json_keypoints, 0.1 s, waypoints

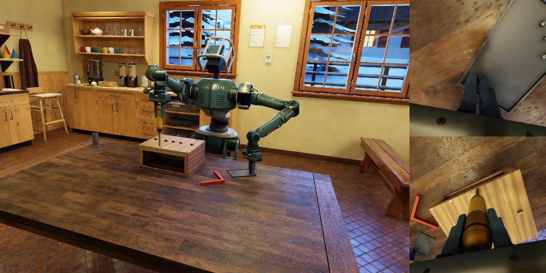R 565 -150 1090, 0 0 -100, -21 -98 0, 31. L 372 340 777, 10 6 -99, -61 -78 -11, 6. Base. Camera 1799 502 1369, -92 -29 -27, -32 95 5
{"right": {"points": [564.8, -150.3, 1210.3, 570.5, -125.4, 1090.4, 559.6, -175.0, 1090.3]}, "left": {"points": [359.5, 333.1, 895.8, 363.7, 330.2, 775.2, 379.6, 350.6, 778.0]}, "base": [0.0, 0.0, 0.000]}

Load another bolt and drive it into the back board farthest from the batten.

{"right": {"points": [564.8, -150.3, 1210.3, 567.3, -140.3, 1090.3, 562.9, -160.1, 1090.3]}, "left": {"points": [359.1, 327.7, 898.2, 363.1, 324.7, 777.6, 378.8, 344.4, 780.3]}, "base": [-0.1, 0.4, 0.000]}
